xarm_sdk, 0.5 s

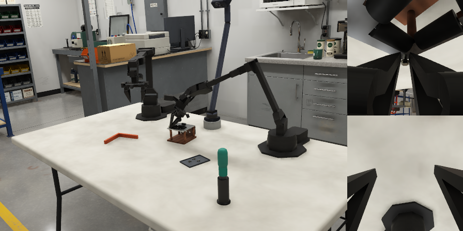R 307 -291 188, 1 1 -100, 60 -80 0, 62. L 294 -32 86, 47 -34 -81, 62 78 3, 8. Camera 1430 1217 632, -65 -70 -28, -72 69 -6
right.set_servo_cartesian([307.4, -290.6, 188.3, -179.9, -0.9, 36.9])
right.set_gripper_position(804)
left.set_servo_cartesian([293.7, -31.6, 85.8, 177.7, 35.7, 140.3])
left.set_gripper_position(106)

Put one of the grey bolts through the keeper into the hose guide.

right.set_servo_cartesian([307.4, -290.6, 188.2, -179.9, -0.9, 36.8])
left.set_servo_cartesian([295.3, -30.8, 86.1, 177.5, 35.7, 140.4])
left.set_gripper_position(300)
